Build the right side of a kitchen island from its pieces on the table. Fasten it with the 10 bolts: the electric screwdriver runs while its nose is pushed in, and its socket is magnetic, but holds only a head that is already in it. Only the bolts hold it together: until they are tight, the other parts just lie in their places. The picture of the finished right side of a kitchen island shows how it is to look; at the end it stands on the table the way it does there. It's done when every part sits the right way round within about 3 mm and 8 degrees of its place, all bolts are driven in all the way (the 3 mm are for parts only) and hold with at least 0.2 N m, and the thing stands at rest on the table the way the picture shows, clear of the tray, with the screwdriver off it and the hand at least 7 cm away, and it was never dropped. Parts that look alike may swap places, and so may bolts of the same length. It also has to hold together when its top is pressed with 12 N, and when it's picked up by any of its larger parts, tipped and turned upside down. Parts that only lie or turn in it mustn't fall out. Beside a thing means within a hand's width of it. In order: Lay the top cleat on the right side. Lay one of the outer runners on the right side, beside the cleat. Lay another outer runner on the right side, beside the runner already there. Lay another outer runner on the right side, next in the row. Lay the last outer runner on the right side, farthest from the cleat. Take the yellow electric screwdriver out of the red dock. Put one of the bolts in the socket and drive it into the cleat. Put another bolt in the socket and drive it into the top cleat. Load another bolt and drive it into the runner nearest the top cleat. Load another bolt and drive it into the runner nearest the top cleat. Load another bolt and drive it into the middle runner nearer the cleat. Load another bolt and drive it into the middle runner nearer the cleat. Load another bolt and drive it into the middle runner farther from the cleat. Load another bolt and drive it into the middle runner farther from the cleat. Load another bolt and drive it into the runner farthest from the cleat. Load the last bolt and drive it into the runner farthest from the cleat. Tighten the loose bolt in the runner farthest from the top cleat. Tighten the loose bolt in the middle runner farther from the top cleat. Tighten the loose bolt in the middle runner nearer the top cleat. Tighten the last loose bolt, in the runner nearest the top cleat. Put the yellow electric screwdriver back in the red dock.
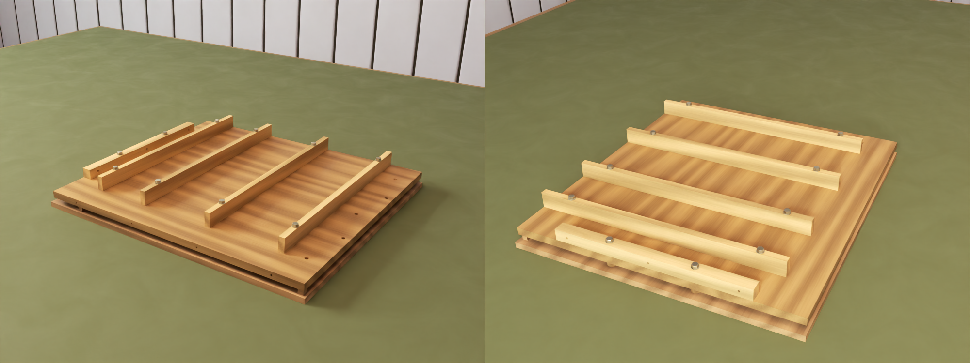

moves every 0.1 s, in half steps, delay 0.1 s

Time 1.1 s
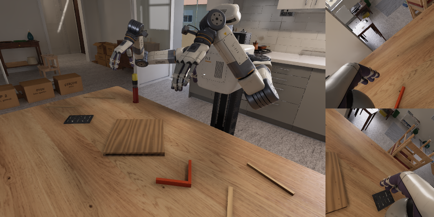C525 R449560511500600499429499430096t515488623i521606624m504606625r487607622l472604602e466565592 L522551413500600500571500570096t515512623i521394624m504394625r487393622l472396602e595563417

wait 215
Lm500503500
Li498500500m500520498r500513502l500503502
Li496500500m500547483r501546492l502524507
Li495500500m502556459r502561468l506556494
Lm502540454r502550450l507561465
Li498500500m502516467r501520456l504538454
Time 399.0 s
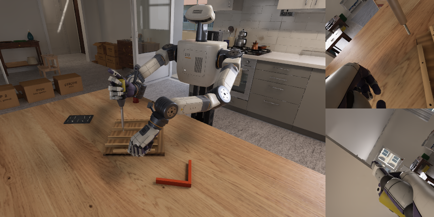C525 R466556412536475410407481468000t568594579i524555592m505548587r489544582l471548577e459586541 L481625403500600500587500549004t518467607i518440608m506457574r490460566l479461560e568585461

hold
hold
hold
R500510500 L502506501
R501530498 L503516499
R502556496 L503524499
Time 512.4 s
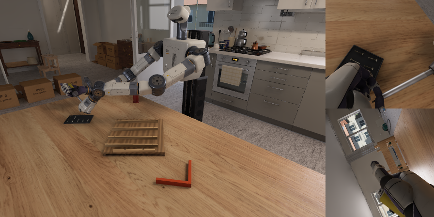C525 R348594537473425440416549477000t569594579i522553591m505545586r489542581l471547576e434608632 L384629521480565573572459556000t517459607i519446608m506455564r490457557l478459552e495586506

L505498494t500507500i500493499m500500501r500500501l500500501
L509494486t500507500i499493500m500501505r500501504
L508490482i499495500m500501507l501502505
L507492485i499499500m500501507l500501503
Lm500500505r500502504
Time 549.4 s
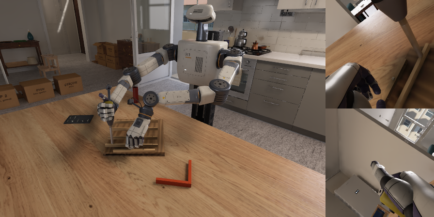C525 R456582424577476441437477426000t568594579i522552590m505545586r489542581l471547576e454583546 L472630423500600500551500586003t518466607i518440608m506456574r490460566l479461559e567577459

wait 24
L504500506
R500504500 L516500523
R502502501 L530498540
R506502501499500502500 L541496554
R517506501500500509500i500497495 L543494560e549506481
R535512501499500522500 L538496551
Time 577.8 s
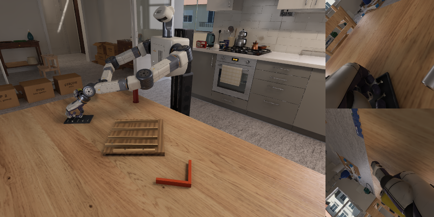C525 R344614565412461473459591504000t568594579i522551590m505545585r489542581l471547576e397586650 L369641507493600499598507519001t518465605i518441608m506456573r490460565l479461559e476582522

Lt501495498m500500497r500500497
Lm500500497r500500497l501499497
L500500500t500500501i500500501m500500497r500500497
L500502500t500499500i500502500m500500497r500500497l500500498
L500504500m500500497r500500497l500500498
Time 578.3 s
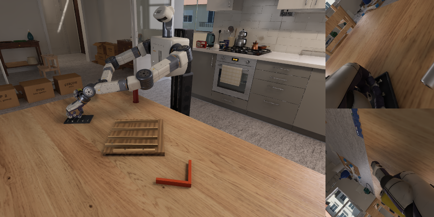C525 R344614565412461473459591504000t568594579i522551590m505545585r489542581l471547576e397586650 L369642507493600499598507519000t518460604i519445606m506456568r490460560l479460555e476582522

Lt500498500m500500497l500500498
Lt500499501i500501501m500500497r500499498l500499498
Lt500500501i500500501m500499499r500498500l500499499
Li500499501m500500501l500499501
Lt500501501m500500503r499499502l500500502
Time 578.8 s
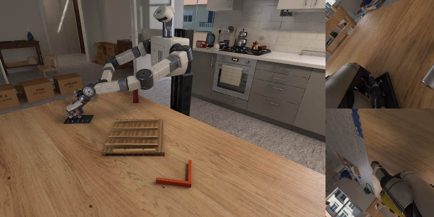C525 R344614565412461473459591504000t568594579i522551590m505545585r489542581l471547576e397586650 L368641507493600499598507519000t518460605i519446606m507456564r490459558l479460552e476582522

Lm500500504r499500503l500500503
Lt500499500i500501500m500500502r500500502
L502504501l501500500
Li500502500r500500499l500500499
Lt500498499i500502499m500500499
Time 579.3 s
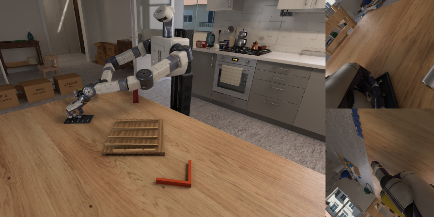C525 R344614565412461473459591504000t568594579i522551590m505545585r489542581l471547576e397586650 L368641507493600499598507519000t518459605i519445606m507456568r490459561l479460555e476582522

Lt500497499i501503499r500500498l500500499
Li501504499m500499498r500499498l500499498
Lt500496498i501504498m500500497r500499498
Lt500497499m500500497r500499498l500499498
Lm500500498
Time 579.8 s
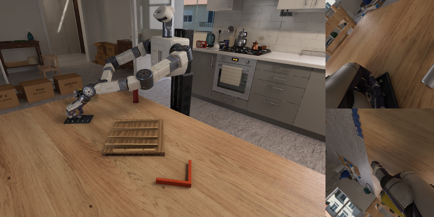C525 R344614565412461473459591504000t568594579i522551590m505545585r489542581l471547576e397586650 L368641507493600499598507519000t518459604i520446607m507456565r490458558l478459552e476582522

Lt500498500i500502499
Lm500500502r500500501l501501501
Ll501501502
L502498501r500501502
L502490501500500500500m500500501
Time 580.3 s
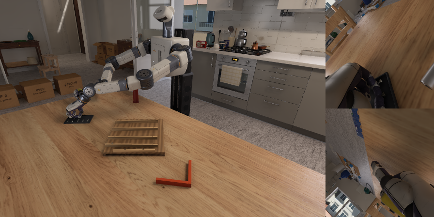C525 R344614565412461473459591504000t568594579i522551590m505545585r489542581l471547576e397586650 L368641507493600499598507519000t518459605i519446607m507456566r490458558l479459553e476582522

L506478505499496506500m500500501
L514470513500492513500i500503499
L530464525503484526500t500498499
L544460538506478536500t501497498i501504498m500500499r500499499
R500498500 L555458548506474545500t501496498i501505498l500499499
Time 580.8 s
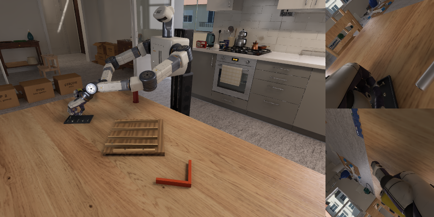C525 R344614565412461473459591504000t568594579i522551590m505545585r489542581l471547576e397586650 L372635510482598499595518526000t518459605i519446607m507456566r490459559l479460553e488585512

L559454554506472549500t501495497i501505497m500499498r500499498
L545456554506474545500m500499498r499499498l500499498
L527464552506478536500
L508478539503488521500m500500498r500500498
L498492528502494510500r500500499
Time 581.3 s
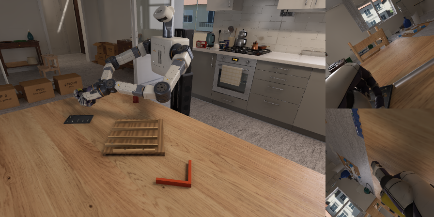C525 R344614565412461473459591504000t568594579i522551590m505545585r489542581l471547576e397586650 L381625522451587496577546545000t518459605i519446607m507455564r490457557l478458552e503600511

L493498515
L494500508
L497500505
hold
hold
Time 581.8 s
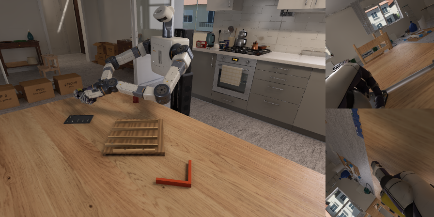C525 R344614565412461473459591504000t568594579i522551590m505545585r489542581l471547576e397586650 L380625525449586495575547546000t518459605i519446607m507455563r490457556l478458551e502601512

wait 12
L503494497
L508490493
L507490494
hold
hold
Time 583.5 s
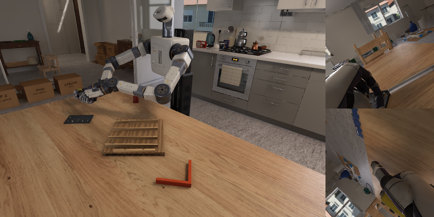C525 R344614565412461473459591504000t568594579i522551590m505545585r489542581l471547576e397586650 L381623524449586496575547546000t518459605i519446607m507455563r490457556l478458551e503601511

L499498502
hold
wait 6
Lt500493496i501506496
L499500502t501489494i502510494m500500501
L497500505t501488493i502511493
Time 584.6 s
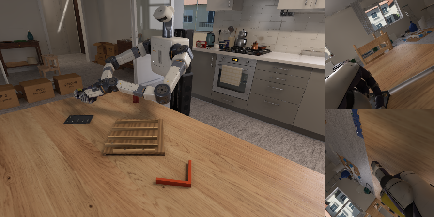C525 R344614565412461473459591504000t568594579i522551590m505545585r489542581l471547576e397586650 L380623524449586496575547546000t518459605i519446607m507455563r490457556l478458551e503601512

L497500507
L498500508
L497500507m500500499
L497500507t502488492
L495500511e490496502
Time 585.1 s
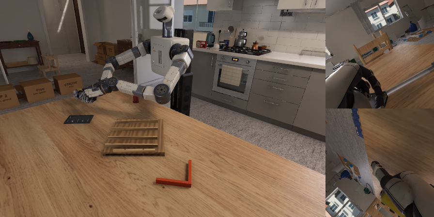C525 R344614565412461473459591504000t568594579i522551590m505545585r489542581l471547576e397586650 L380623526449586495575547546000t517458606i520446607m507455563r490457556l478458551e502601513

L492500516
L493500519
L495502520
L496502518
L496500518
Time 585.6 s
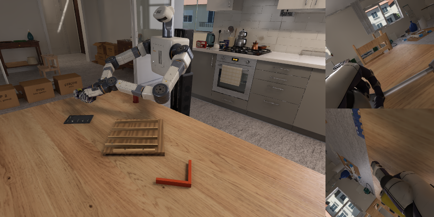C525 R343614566412461473458591504000t568594579i522551590m505545585r489542581l471547576e397586651 L379624528449586495575547546000t516458605i520446607m507455563r490457556l478458551e500601513

hold
hold
hold
hold
hold
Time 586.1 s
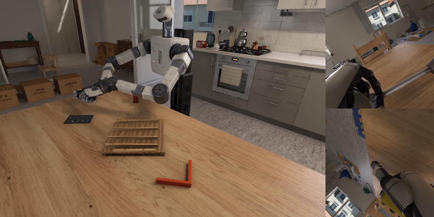C525 R343614566412461472458591505000t568594579i522551590m505545585r489542581l471547576e397586651 L378624529449586495575547546000t518458605i520446607m507455563r490457556l478458551e500601514

hold
hold
hold
hold
Lt503488492
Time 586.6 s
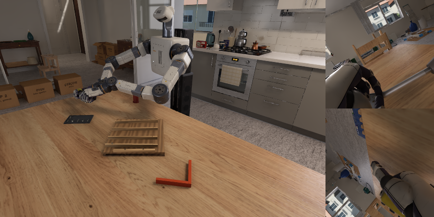C525 R343614566412461472458591505000t568594579i522551590m505545585r489542581l471547576e397586651 L378624529449586495575547546000t518458605i520446607m507455563r490457556l478458551e500601514

hold
Lt502489493i501511493
L499498506t502491494i501509494
L502498501t502492495i501508495
L503498495i501507496
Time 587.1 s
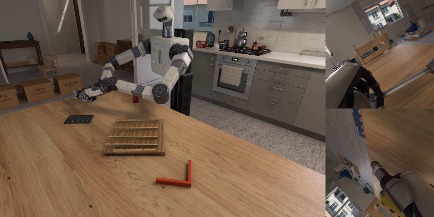C525 R343614566412461472458591505000t568594579i522551590m505545585r489542581l471547576e397586651 L378624529449586495575547546000t517458605i519446607m507455563r490457556l478458551e500601514

L503498493t502495497i501505497
L501498494t500498499i500502499
Ri500497495 L501498494t500501500i500499500
L503498495t499503500i499497500
L504496495t499506500i499494500
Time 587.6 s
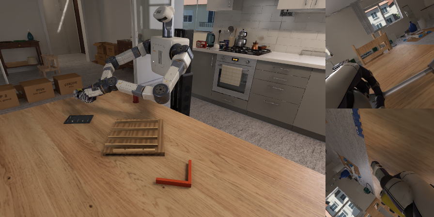C525 R344614565412461473458591504000t568594579i522551589m505545585r489542581l471547576e397586650 L379623527449586496575547546000t518459606i519446607m507455563r490457556l478458551e501601513

L511488496t500508500i499494500m500501505r500501502l500501501
L512482497m500501506r500502506l500502505
L512486499t500503501m500500506r500501504l500501504
Lm500500506l500501503
Lm500500506r500500502l500500502
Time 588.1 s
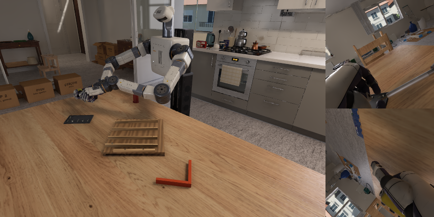C525 R344614565412461473459591504000t568594579i522551589m505545585r489542581l471547576e397586650 L381621526449586496575547546004t517467606i518439607m507456569r490459561l478460555e503600511

Lm500501504
Lm499500502
Lr500500502l501500502
L500498500r500500502
Lr500500502
Lr500500502l500500501
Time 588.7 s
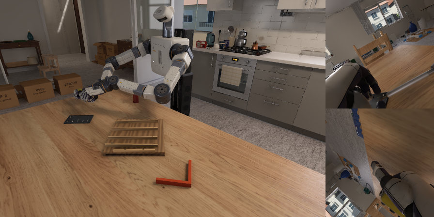C525 R344614565412461473459591504000t568594579i522551589m505545585r489542581l471547576e397586650 L381621526449586496575547546004t517467607i518439607m506456574r490459564l479460558e502600511

Ll500501501
Lr500501501
hold
hold
hold
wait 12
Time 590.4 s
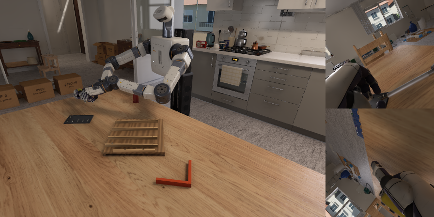C525 R344614565412461473459591504000t568594579i522551589m505545585r489542581l471547576e397586650 L381621526449586496575547546004t517467607i518439607m506456574r490460566l479461559e502600511

hold
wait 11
R509492491501496503500 L505492498
R521484479506492511500 L513482495
R537472458510486522500 L524478480498506495500
R550462444514480531500 L531484461497512488500e528458458
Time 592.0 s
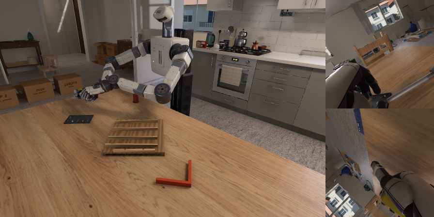C525 R347612561416456468452587505000t568594579i522551589m505545585r489542581l471547576e398586648 L383619525450586496576547545004t517467607i518439607m506456574r490460566l479461559e504599509

R559456430516476536500 L531496442495520482500
R560456427517474539500 L531504433497522479500
R562456427519474540500 L531510428496526476500
R560452433519474540500 L532508427496526476500
R561452436519474540500 L531508424495526478500
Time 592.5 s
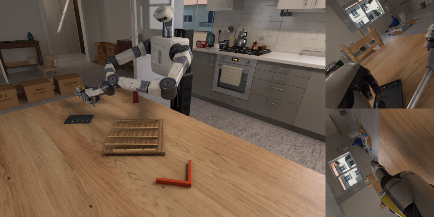C525 R363601544443439445425566504000t568594579i522551589m505545585r489542581l471547576e399583639 L391620510465594500590534528004t517467607i518439607m506456574r490460566l479461559e511585499

R559450435519474540500e500468467 L532510427497524479500
R558452432519474540500 L529512428498524477500
R558450428518472542500 L529512428496524476500
R558452428519472540500 L529510428496524476500t500498499i500501500
R560448428519474540500e503454464 L532510427496526476500t501496498i501504499m500500497r500500497l500499498
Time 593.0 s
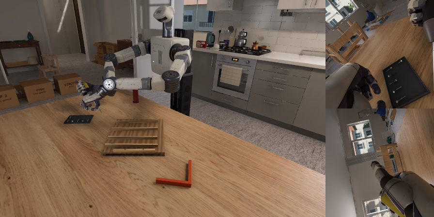C525 R378589526479436426408538493000t568594579i522551589m505545585r489542581l471547576e400576631 L399623492483599502598516508004t517467606i518439607m506456574r490460566l479461559e513575495

R561446431519474540500 L529510432495524478500t501494497i501505498l501500497e482482501
R561444429519474540500 L525510441495522482500t500501501i500500501m500500501r500500501l500500501
R560444428521474541500e505458474 L519508454496518485500r500500502l500500502
R557440429520474542500 L516506466497512488500l500500502
R557444429519474540500 L510502478499508493500
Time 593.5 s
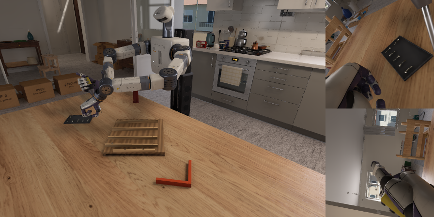C525 R394577509517447417403507476000t568594579i522550589m505545585r489542581l471547576e401565623 L405625479498600500600502492003t517466607i519440608m506457574r490460566l479461559e508572495

R556444427519474540500e512462475
R559448426519474540500
R555448429519476540500m500499494
R547458440518480533500
R537466453513484524500
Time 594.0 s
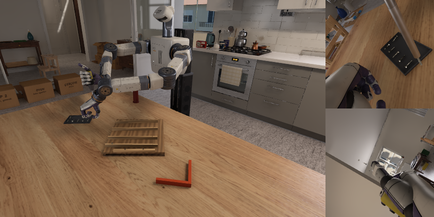C525 R409565492547470417412482456000t568594579i522550589m505545585r489542581l471547576e406555615 L406625477500600500600500490003t517466607i519440608m506457574r490460566l479461560e508572496

R523480473509490515500
hold
hold
hold
R500498500502500501500
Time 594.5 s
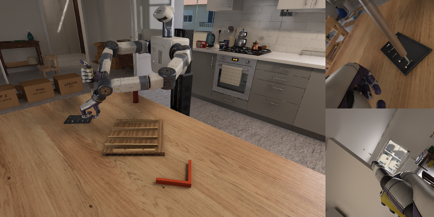C525 R412563489553476419415478452000t568594579i522550589m505545585r489542581l471547576e407552613 L406625477500600500600500490003t517466607i519440608m506457574r490460566l479461560e508572496

hold
hold
hold
R500498500501500503500 B500502502
B498511510
B495526525
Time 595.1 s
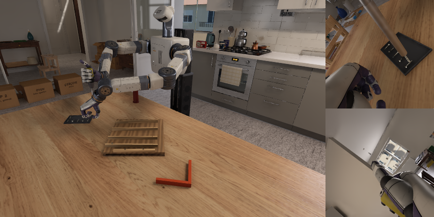C525 R412563488553476419416478451000t568594579i522550589m505545585r489542581l471547576e408552611 L406625477500600500600500491003t517466607i519440608m506457574r490460566l479461560e510572495

B493541539
B493550548
B495550548
L500500500500500500500 B497540539
B499524524
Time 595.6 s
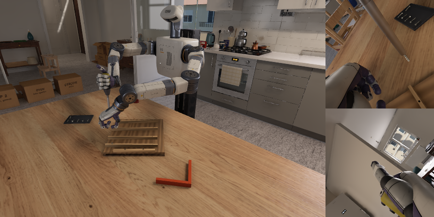C525 R451564457565477427424477439000t568594579i522550589m505545585r489542581l471547576e428552578 L446626445499600500600501505003t517466607i519440608m506457574r490460566l479461560e546572478

R488496512500502500500 B500511512
B500514515
B500529529
B501545543
B502552550
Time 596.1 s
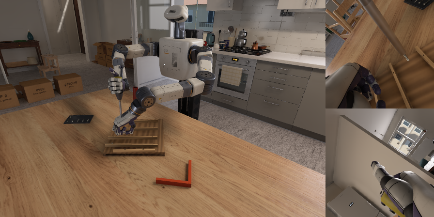C525 R468563445570476432428478434000t568594579i522550589m505545585r489542581l471547576e440552560 L466624432500600499599500513003t517466607i519440608m506457574r490460566l479461560e566572470

R515500491 B504548546
B504536535
B502518517
hold
hold
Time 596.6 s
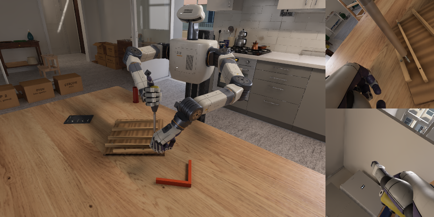C525 R505564422578477441437478425000t568594579i522550589m505545585r489542581l471547576e456552538 L503625409499600500597501525003t517466607i519440608m506457574r490460566l479461560e591572462

hold
hold
hold
hold
hold
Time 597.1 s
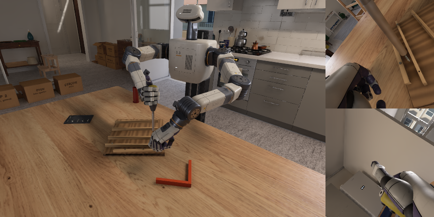C525 R503563423578477441437478426000t568594579i522550589m505545585r489542581l471547576e456552538 L501625410500600500597500525003t517466607i519440608m506457574r490460566l479461560e590572462

hold
hold
hold
hold
hold
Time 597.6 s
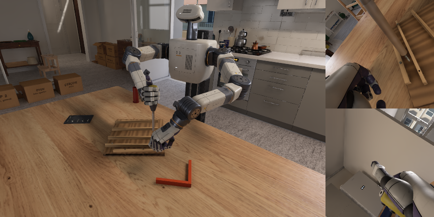C525 R503563423578477441437478426000t568594579i522550589m505545585r489542581l471547576e456552538 L501625410500600500597500525003t517466607i519440608m506457574r490460566l479461560e590572462

R499508502 L497504501
R497526505e493530506 L496516500
R494542508 L494526499e490512502
R493544506e496542505 L496526500
R497528503 L498516499e494498504
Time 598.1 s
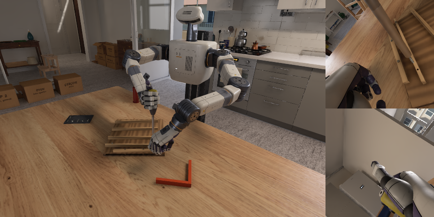C525 R502569424577477441437478426000t568594579i522550589m505545585r489542581l471547576e455558539 L500629410500600500597500525003t517466607i519440608m506457574r490460566l479461560e589573463

R501524503
R502512501
R501504498
R502506501
R501506503
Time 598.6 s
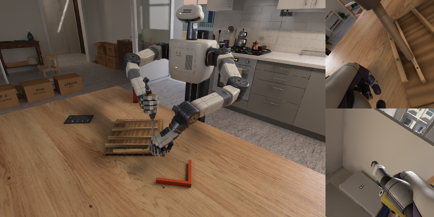C525 R502574424577477441437478426000t568594579i522550589m505545585r489542581l471547576e455562539 L500630410500600500597500525003t517466607i519440608m506457574r490460566l479461560e589574463

R500504500
R500502500
hold
hold
hold
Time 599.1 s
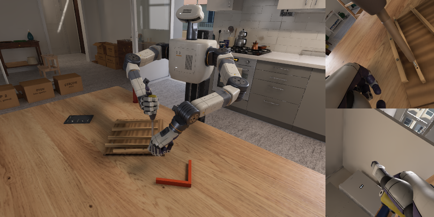C525 R502574424578477441437478426000t568594579i522550589m505545585r489542581l471547576e455562539 L500630410500600500597500525003t517466607i519440608m506457574r490460566l479461560e589574463

hold
hold
hold
hold
hold
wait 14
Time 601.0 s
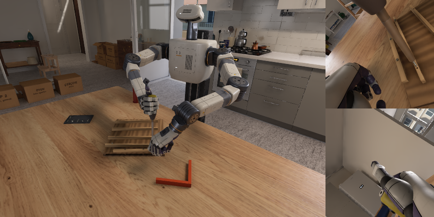C525 R502574424577477441437478426000t568594579i522550589m505545585r489542581l471547576e455562539 L500630410500600500597500525003t517466607i519440608m506457574r490460566l479461560e589574463

hold
hold
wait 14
R500500500
R496502498
R496506498e503498497
